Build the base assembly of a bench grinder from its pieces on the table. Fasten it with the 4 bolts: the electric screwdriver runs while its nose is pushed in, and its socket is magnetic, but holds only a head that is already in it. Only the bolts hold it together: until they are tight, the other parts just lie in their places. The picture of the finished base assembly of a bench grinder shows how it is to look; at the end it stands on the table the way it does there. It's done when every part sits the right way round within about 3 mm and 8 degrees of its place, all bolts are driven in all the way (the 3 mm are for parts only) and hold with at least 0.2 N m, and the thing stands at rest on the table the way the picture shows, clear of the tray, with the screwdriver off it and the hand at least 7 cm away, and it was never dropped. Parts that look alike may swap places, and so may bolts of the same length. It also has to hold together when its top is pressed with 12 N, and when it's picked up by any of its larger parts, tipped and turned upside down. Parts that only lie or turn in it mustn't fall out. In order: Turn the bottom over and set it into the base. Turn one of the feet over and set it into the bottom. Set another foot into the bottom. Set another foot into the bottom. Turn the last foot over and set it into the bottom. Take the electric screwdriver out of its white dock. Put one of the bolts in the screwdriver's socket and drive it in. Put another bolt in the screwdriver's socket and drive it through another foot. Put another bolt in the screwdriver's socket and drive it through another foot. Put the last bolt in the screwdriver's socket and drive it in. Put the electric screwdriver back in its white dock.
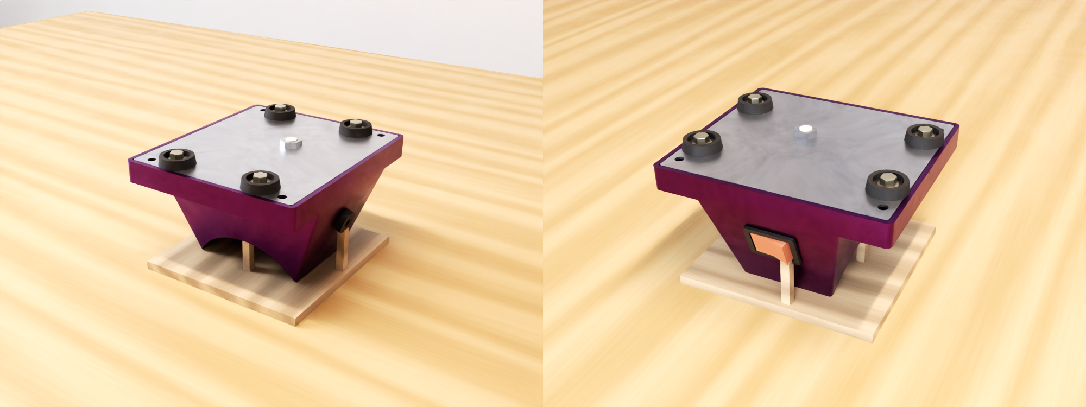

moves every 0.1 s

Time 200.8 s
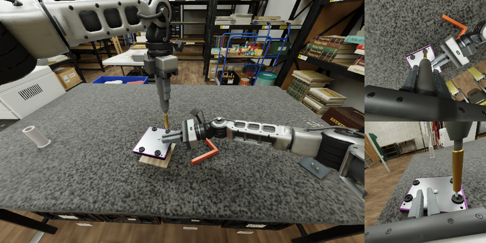C539 R478591332403524497497501600009e589559294 L482554347500600500561500421031e429508298

hold
hold
hold
hold
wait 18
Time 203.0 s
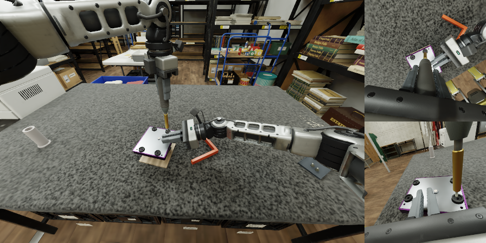C539 R478591332403524497497501600009e589559294 L482554347500600500561500421031e429508298

L500501500
L501503501
L501504501
L500503500
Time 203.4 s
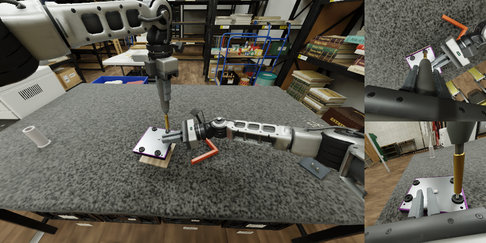C539 R478591332403524497497501600009e589559294 L482555347500600500561500421031e429508299

L500502500
L500501500
hold
L501500500
